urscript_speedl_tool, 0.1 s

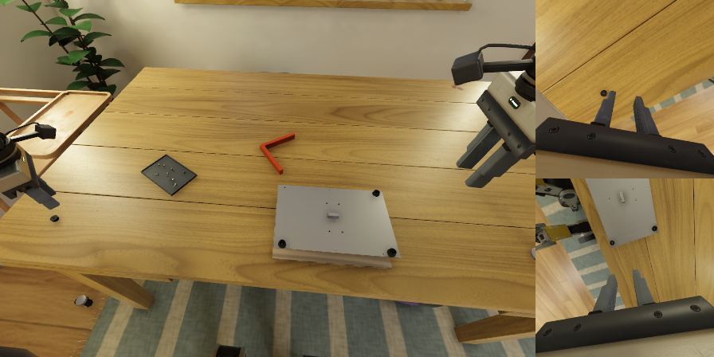R 299 249 225, 0 100 -1, 17 0 98, 27. L -491 424 300, 1 100 0, 65 0 -76, 31. Base. Head 5 50. Camera 532, 0 77 64, 100 0 0

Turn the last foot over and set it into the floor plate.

speedl(in_tool([0.000, 0.000, 0.000, 0.00, 0.00, 0.00]), a=5) # right
rq_move(192) # right
speedl(in_tool([-0.110, -0.134, 0.122, 0.01, -0.04, -0.20]), a=5) # left
rq_move(183) # left
set_base([0.000, 0.000, 0.00])
set_head([0.00, 0.00])
